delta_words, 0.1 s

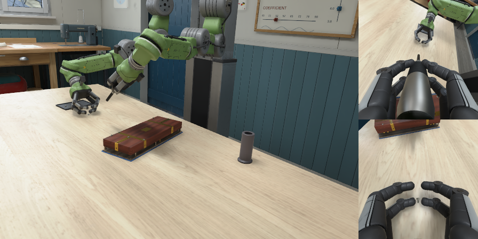R -380 401 1249, 50 63 -59, -76 0 -65, 11, tips 18 -14 131, 18 13 131, -18 13 130, -18 -13 131. L -208 233 1048, -50 63 59, 56 -28 78, 12, tips 19 13 145, 18 -15 145, -18 -12 144, -18 11 144. Base. Camera 423, 1 32 95, 100 -5 0

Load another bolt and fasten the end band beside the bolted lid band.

R left 2 up 7 away 2 tipaway 3 tipleft 2 close 2t500502499i500498499m500499499r500502499 L up 1 tipaway 0 close 12t497481490i509527486m509523488r509477487 B500500500
